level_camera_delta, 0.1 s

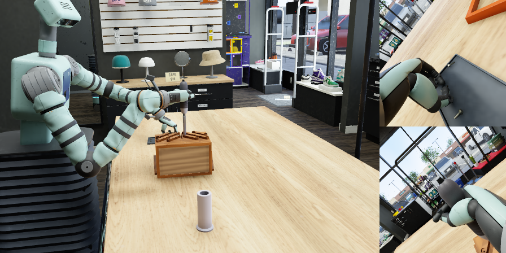R -10 247 1374, 38 3 92, 93 1 -38, 0, tips 11 46 98, 17 25 96, 5 35 64. L -111 540 1722, -1 100 -5, -100 0 8, 0, tips 15 -30 91, 15 -49 92, 6 -36 62. Base. Camera 543, -1 27 96, 100 3 0

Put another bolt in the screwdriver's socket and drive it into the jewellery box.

R501503500501500500500t509513493i501493495m500500497 L501501500t500500500i500500500m499500500 B500500500
